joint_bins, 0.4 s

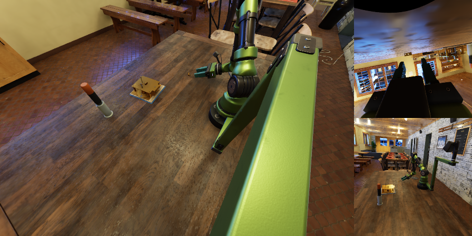R joints 53 42 -19 135 69 93 -21, 280 -210 40, 89 23 -41, -25 97 1, 44. Camera 19 441 534, 30 -46 -83, -84 -55 0

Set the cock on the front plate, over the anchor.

115 142 138 115 147 125 132 40
